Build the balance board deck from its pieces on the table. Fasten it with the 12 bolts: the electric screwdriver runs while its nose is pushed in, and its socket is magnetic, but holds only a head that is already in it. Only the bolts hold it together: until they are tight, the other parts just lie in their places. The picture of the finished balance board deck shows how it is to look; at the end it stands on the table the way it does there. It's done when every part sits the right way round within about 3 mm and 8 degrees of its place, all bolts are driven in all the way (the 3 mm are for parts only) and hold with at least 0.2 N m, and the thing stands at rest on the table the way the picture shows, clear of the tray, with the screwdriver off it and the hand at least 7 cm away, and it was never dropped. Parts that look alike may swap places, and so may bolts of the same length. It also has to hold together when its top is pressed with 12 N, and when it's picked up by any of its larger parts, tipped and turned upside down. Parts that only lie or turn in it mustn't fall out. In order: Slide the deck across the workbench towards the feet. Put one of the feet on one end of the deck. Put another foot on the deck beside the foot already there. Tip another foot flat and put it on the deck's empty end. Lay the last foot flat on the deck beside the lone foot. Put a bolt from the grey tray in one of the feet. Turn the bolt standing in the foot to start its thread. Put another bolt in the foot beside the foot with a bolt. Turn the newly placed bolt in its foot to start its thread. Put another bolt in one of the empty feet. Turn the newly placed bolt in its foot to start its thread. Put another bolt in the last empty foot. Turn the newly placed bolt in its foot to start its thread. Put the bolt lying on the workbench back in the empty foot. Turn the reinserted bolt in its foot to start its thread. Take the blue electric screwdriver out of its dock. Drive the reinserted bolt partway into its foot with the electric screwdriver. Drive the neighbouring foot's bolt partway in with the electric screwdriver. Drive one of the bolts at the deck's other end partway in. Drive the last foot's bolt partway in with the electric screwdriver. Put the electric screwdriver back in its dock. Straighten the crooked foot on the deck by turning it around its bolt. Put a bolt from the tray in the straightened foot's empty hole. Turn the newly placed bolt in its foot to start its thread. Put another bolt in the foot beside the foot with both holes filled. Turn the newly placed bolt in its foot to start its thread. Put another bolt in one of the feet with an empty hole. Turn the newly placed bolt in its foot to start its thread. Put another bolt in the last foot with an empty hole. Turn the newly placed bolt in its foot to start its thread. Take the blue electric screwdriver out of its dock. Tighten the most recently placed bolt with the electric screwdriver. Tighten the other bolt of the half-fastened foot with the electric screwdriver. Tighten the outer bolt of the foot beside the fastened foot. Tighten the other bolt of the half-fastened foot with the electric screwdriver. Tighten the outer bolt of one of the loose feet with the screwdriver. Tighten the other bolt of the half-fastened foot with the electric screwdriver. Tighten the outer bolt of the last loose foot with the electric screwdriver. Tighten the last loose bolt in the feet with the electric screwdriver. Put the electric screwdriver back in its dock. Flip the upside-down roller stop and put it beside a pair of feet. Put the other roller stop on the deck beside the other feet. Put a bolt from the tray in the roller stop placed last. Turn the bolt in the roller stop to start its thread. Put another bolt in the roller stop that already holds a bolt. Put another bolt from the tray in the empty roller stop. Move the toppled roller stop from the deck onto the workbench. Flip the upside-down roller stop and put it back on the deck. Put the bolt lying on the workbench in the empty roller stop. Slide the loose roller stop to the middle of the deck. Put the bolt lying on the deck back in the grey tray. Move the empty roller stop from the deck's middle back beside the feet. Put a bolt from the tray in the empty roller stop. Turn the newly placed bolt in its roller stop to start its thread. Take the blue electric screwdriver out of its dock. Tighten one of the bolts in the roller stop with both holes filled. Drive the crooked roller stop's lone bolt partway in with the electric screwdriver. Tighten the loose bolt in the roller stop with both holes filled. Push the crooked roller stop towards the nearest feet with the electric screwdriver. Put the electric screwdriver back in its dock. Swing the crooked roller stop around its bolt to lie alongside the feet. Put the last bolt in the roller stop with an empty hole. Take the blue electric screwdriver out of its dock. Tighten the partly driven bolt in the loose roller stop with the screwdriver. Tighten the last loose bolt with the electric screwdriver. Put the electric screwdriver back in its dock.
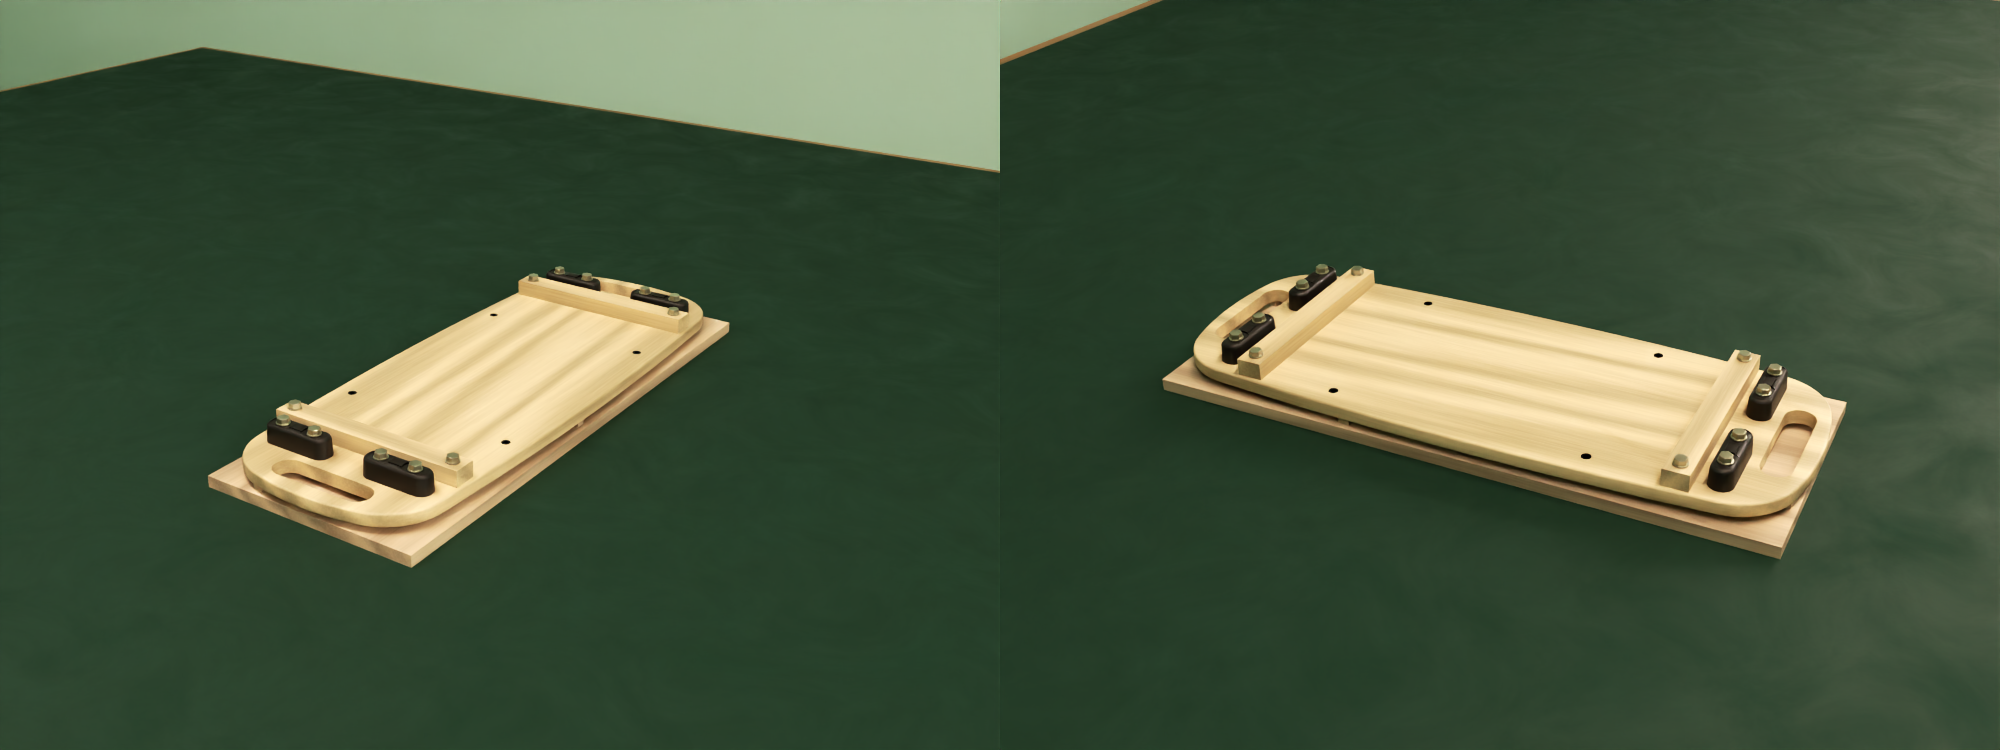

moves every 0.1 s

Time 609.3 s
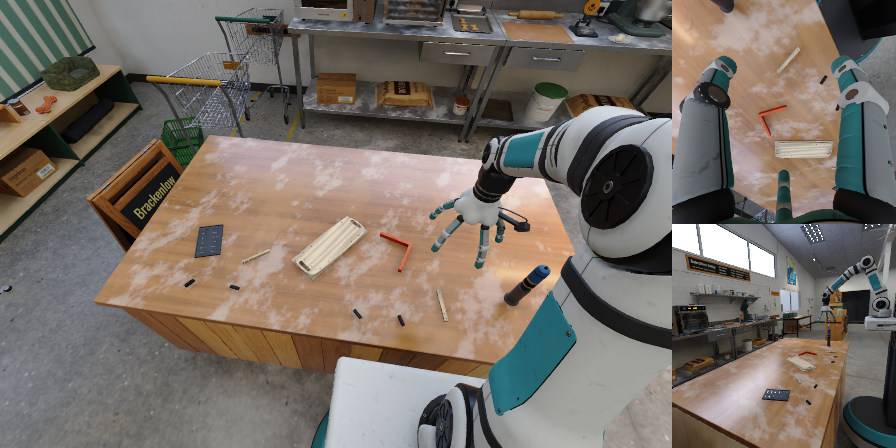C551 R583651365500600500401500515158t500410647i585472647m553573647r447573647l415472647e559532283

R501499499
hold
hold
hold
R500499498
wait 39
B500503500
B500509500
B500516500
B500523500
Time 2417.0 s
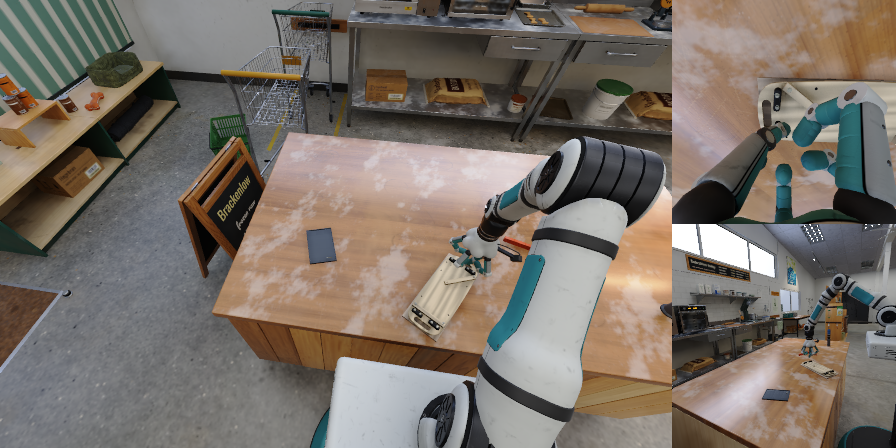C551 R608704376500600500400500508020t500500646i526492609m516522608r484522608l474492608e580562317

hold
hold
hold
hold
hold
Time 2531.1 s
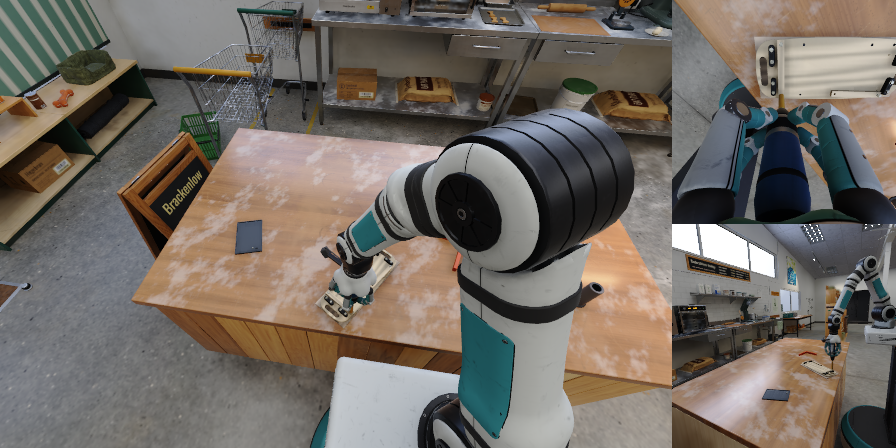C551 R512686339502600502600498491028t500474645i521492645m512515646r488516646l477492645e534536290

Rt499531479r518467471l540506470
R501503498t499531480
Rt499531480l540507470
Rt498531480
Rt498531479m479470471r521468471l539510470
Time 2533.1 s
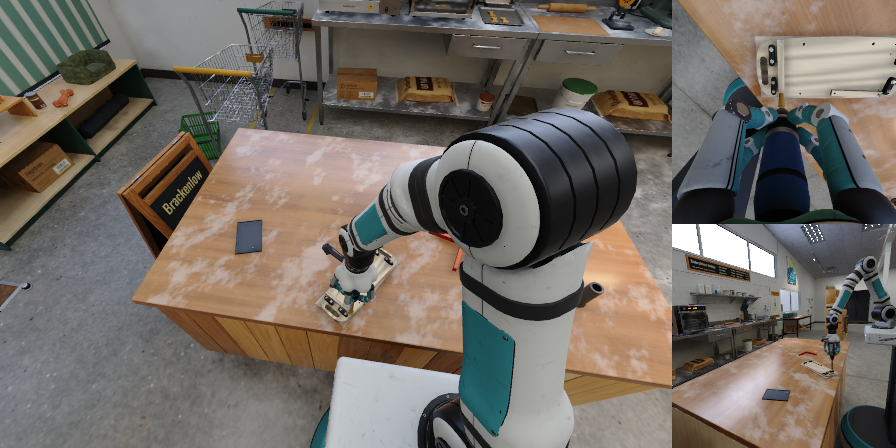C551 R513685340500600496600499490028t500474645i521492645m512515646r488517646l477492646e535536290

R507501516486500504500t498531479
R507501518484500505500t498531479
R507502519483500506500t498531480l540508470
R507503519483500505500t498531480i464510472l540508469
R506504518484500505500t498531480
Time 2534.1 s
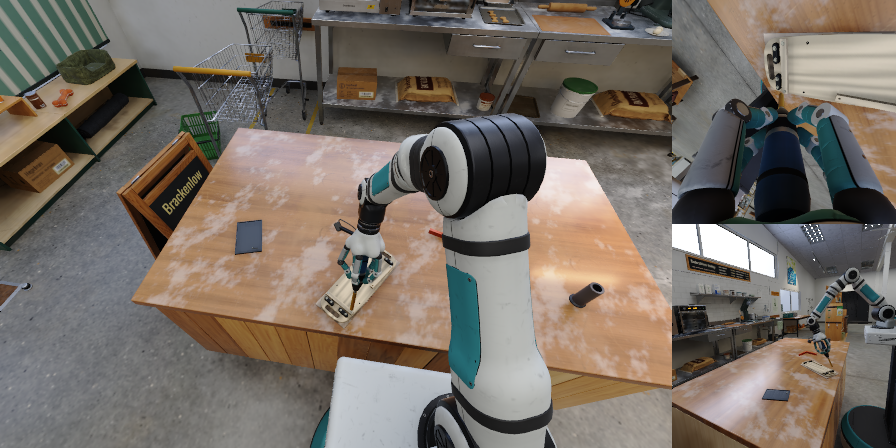C551 R517683352489590459599507489028t500474645i521492645m512515646r488517646l477492646e538550312

Rt498531480
Rt498531480r519467471
Rt498531480
R501498499t498531480
Rt498531480
Rt498531480
Rt498531480
Rt498531480l540508469
Rt498531480m477471472
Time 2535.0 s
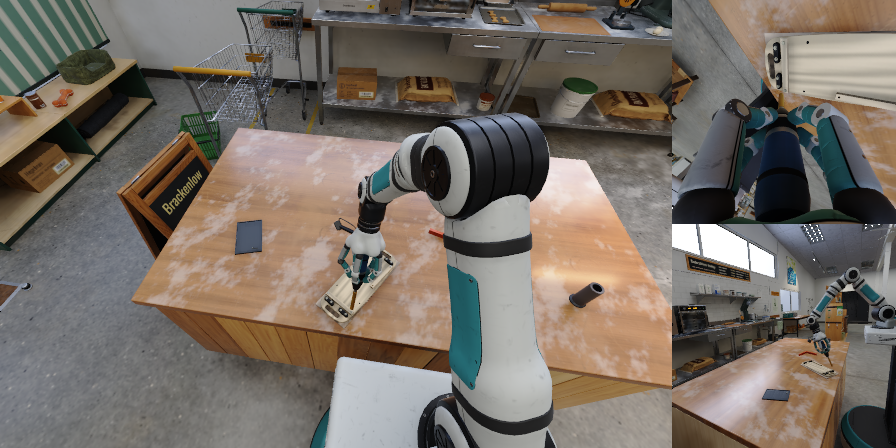C551 R517683352489590459599507489028t500474645i521492645m512515646r488516646l477492646e538549311

Rt498531480
Rt498531480
Rt498531480l540508470
Rt498531480
Rt498531480
Rt498531480
Rt498531480
Rt498531480
Rt498531480
Rt498531480
Rt498531480
Rt498531480
Rt498531480
Rt498531480
Rt498531480
Rt498531480
Rt498531480
Rt498531480
Rt498531480
Rt498531480
Rt498531480
Rt498531480
Rt498531480
Rt498531480
Rt498531480
Rt498531480
Rt498531480
Rt498531480
Rt498531480
Rt498531480
Rt498531480
Rt498531480
Rt498531480
Rt498531480
Rt498531480i464511472
Rt498531480
Rt498531480
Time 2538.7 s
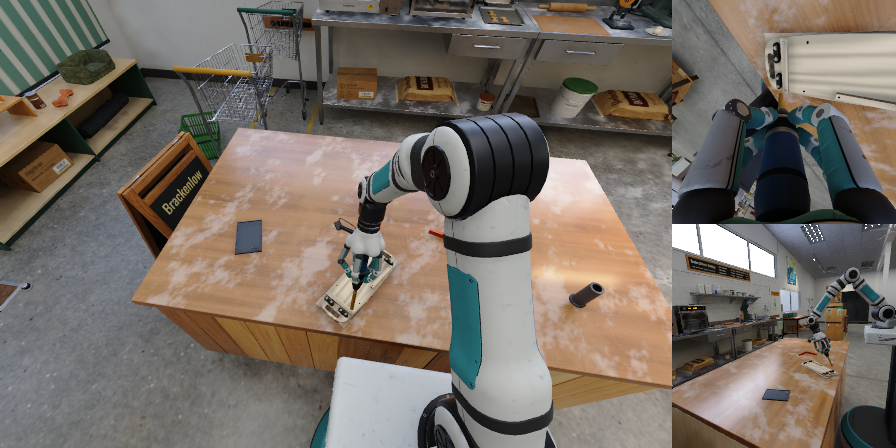C551 R517683352489590459599507489028t500474645i521492645m512516646r487516646l477492646e538549311

Rt498531480
Rt498531480
Rt498531480m479469472r521468471l539510470
Rt498531480i463508472r522469471l539511470
Rt498531480
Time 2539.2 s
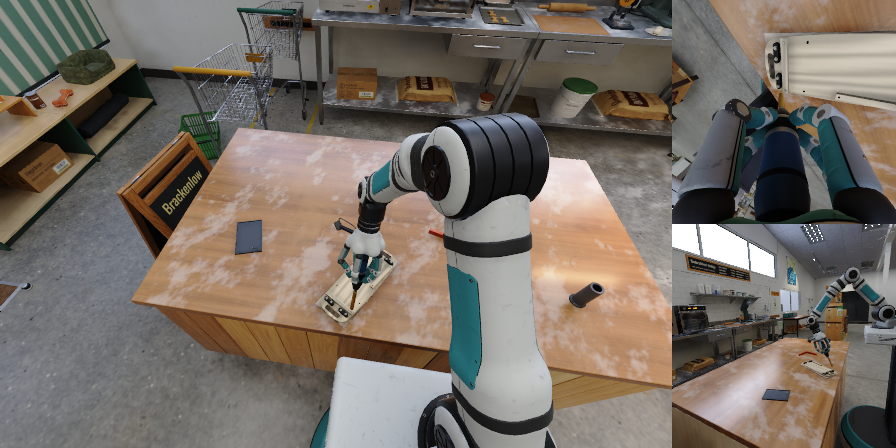C551 R517683352489590459599507489028t500474645i521494645m510516646r486515646l477490646e538549311

R502497500t498531480l539512470
R512496502507500498500t498531480m480469471r522469471l539512469
R523494505515500496500t498531480
R528492506519500495500t498531480i463508471l540512468
R529492508519500494500t498531480l541510467
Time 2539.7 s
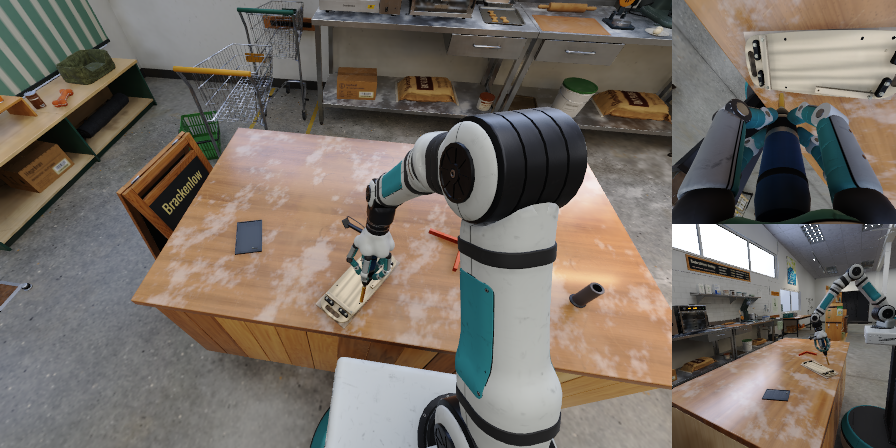C551 R525681354493597475599504490028t500474645i521492645m513515646r488517646l477493646e541543304

R528493508519500494500t498531480l542509466
R527495507518500494500t498531480i464511472
R519501505513500496500t498531480l541508468
R510508502507499498500t498531480
R504508500t498531480m477471472
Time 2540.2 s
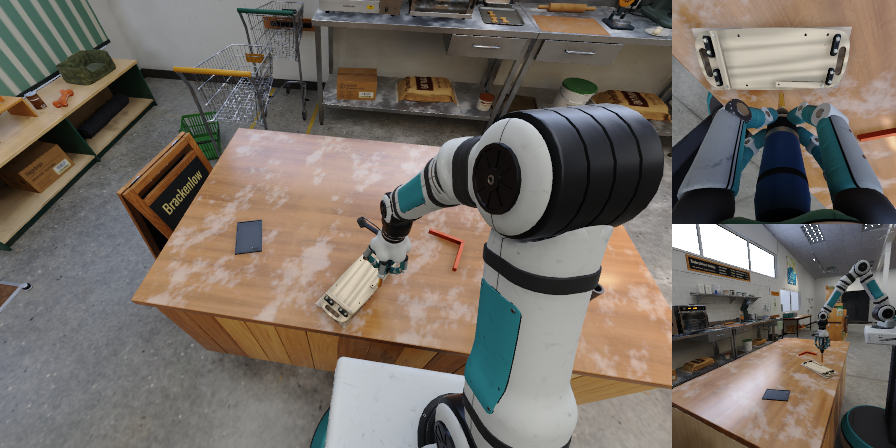C551 R536682359501600501600499491028t500474645i521492645m513515646r488517646l477492646e544538297

R501502500501500499500t498531480
Rt498531480
Rt498531480r520467471
Rt498531480
Rt498531480
Rt498531480l540508469
Rt498531480
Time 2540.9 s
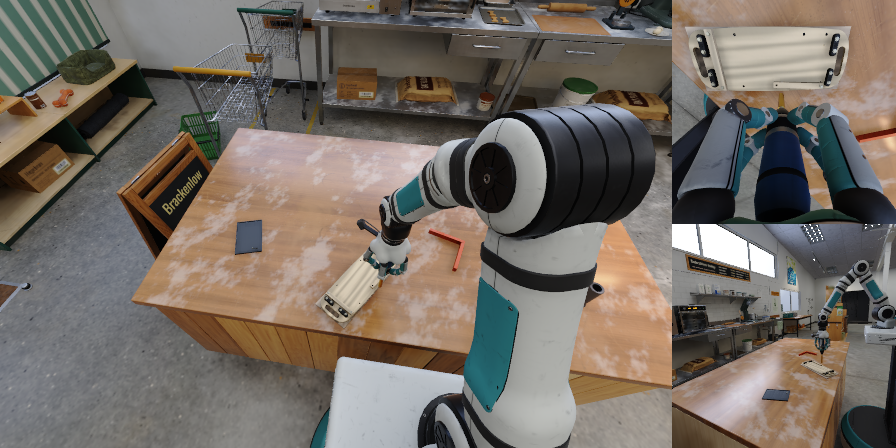C551 R536683359502600502600498491028t500474645i521492645m512515646r488517646l477492646e544539297

Rt498531480
Rt498531480
Rt498531480r520467471
Rt498531480
Rt498531480
Rt498531480
Rt498531480i464511472
Rt498531480
Rt498531480
Rt498531480
Rt498531480l541507469
R501500499t498531480
R500503499t498531480
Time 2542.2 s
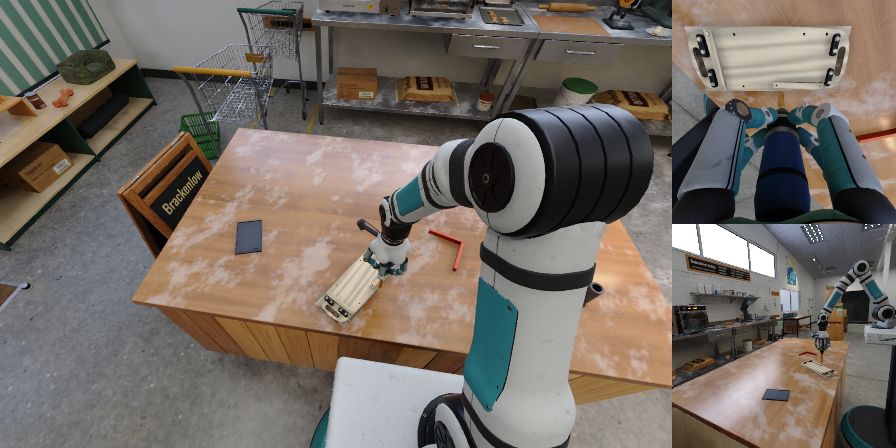C551 R536684359502600502600498491028t500474645i521492645m512515646r487516646l477492646e544539298

R500505499t498531480l540508469
R499505500t498531480
R498503501t498531480
R497500502t498531480
R496498502t498531480
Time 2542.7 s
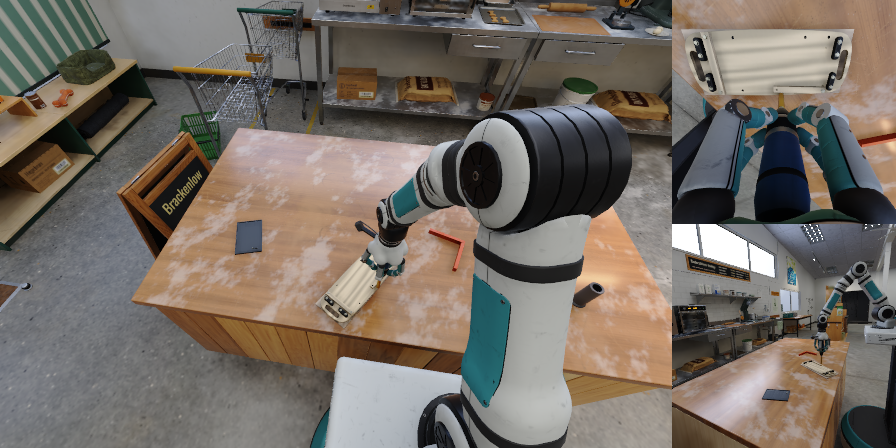C551 R535686360502600502600498491028t500474645i521492645m512515646r487516646l477492646e543540300

R495498503t498531480
R494498504t498531480
R495498504t498531480
R495498504t498531480
R496498504t498531480
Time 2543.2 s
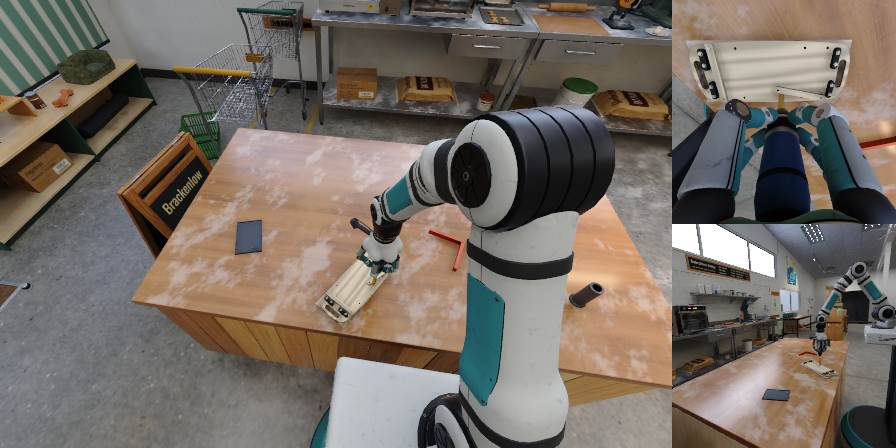C551 R531686363502600502600498491028t500474645i521492645m512515646r487516646l477492646e542541302

R496497505t498531480
R496497505t498531480
R496498505t498531480
R496498505t498531480
R496498506t498531480
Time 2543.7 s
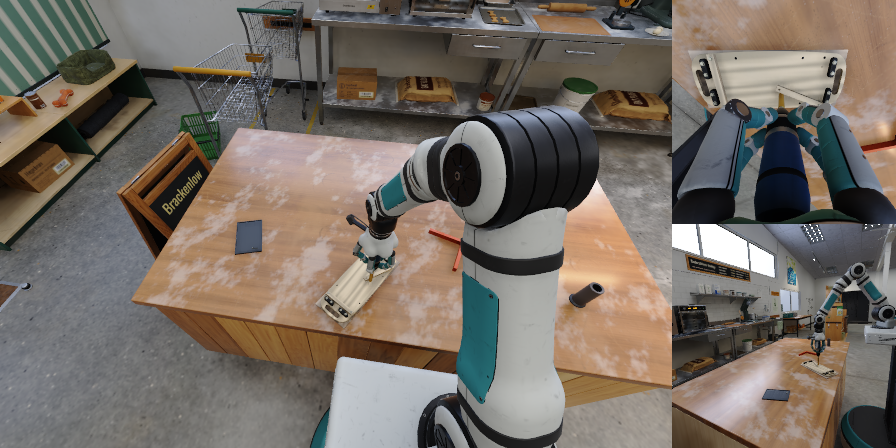C551 R529686366502600502600498491028t500474645i521492645m512515646r487516646l477492646e541543303

R497498506t498531480
R498498505t498531480
R499497504t498531480
R499497503t498531480
R499498502t498531480
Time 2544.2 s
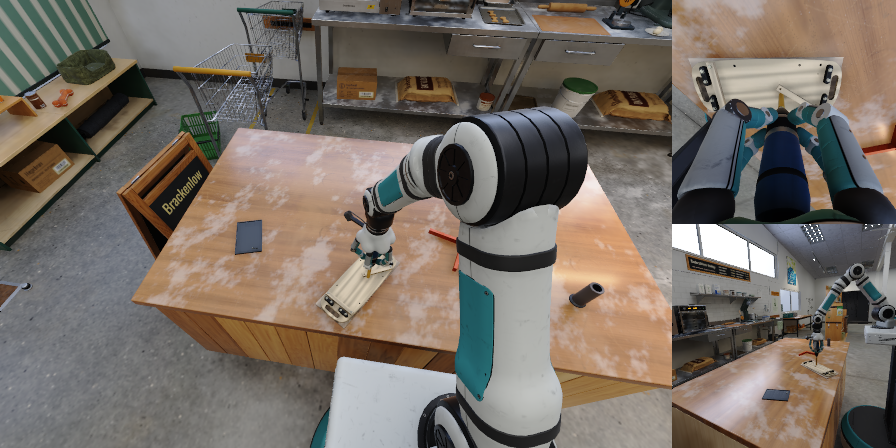C551 R527686369502600502600498491028t500474645i521492645m512515646r487516646l477492646e540544305

R500497501t498531480
R501493498t498531480
R502488496t498531480
R501481496t498531480
R501480497t498531480
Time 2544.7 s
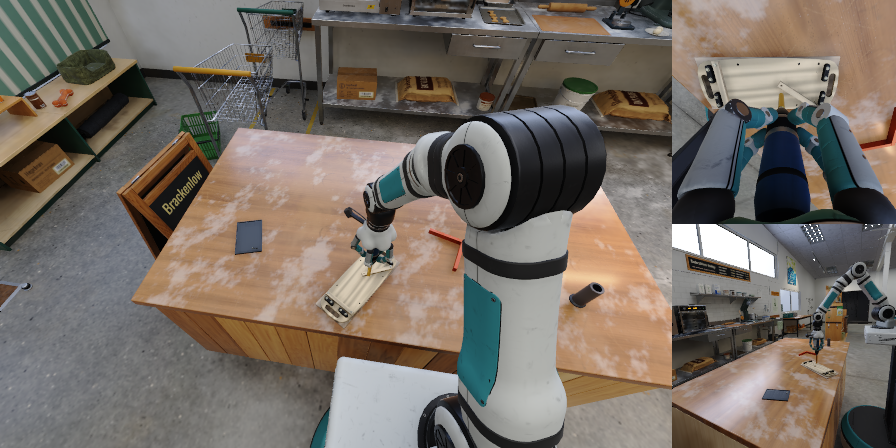C551 R528681368502600502600498491028t500474645i521492645m512515646r487516646l477492646e541542302

R501488498t498531480
R501496499t498531480
Rt498531480r520467470
Rt498531480
Rt498531480
Rt498531480
Rt498531480
Rt498531480
Rt498531480
Rt498531480
Rt498531480
Rt498531480m478470471
Rt498531480
Rt498531480
Rt498531480
Rt498531480
Rt498531480
Rt498531480
Rt498531480
Rt498531480
Rt498531480
Rt498531480
Rt498531480
Rt498531480
Rt498531480
Rt498531480
Rt498531480
Rt498531480
Rt498531480
Rt498531480
Rt498531480
Rt498531480
Rt498531480
Rt498531480
Rt498531480r521468470
Rt498531480
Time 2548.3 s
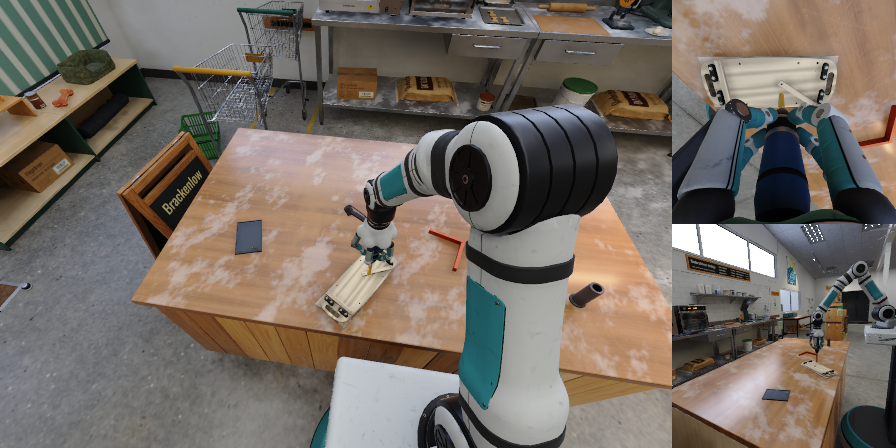C551 R528679368502600502600498491028t500474645i521492645m512515646r487516646l477492646e541541300

Rt498531480
Rt498531480
Rt498531480
Rt498531480
Rt498531480
Rt498531480
Rt498531480
Rt498531480
Rt498531480
Rt498531480
Rt498531480
Rt498531480
Rt498531480
Rt498531480
Rt498531480
Rt498531480
Rt498531480
Rt498531480
R501497499t498531480
R514490497501504500500t498531480
R531480496501510500500t498531480
R542473495500513501500t498531480
R544472495500513500500t498531480
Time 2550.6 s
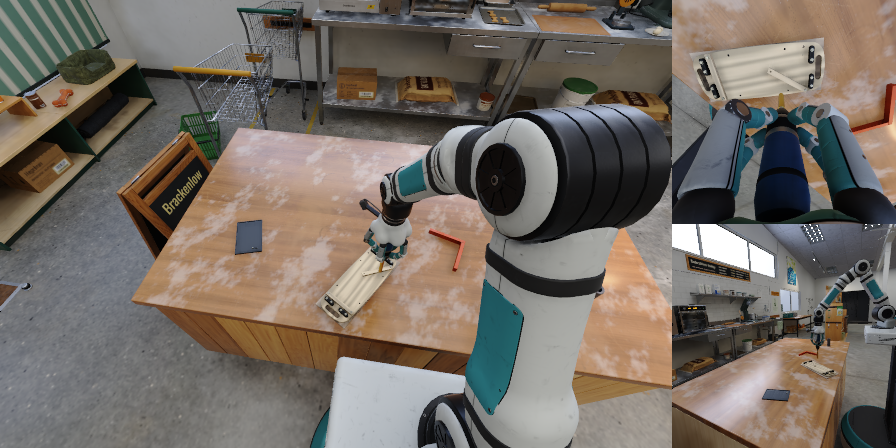C551 R539673367502600502598499479028t500474645i521492645m512515646r488516646l477492646e546537295

R543475495500513500500t498531480
R544478494500513500500t498531480
R547483493499512500500t498531480
R551488492499511499500t498531480
R553493494500511499500t498531480
